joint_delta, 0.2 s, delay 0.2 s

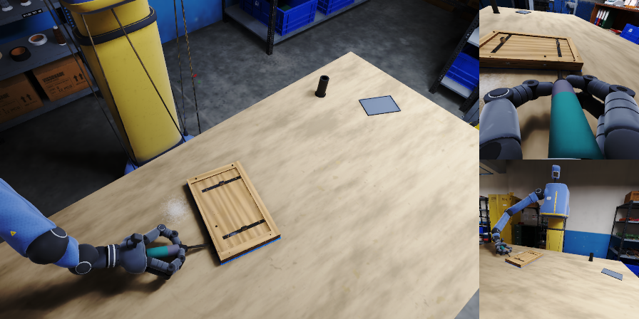R joints 29 50 -64 75 -23 34 116, 735 -265 39, 33 86 -39, 94 -33 6, 16, tips 0 -20 157, 15 19 159, -15 18 158. Torso joints 946. Base. Camera 1115 -348 954, -47 37 -80, 61 79 1

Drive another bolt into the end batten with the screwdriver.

R503503491497508510503485t500512494i500491496m500489493 B500500500
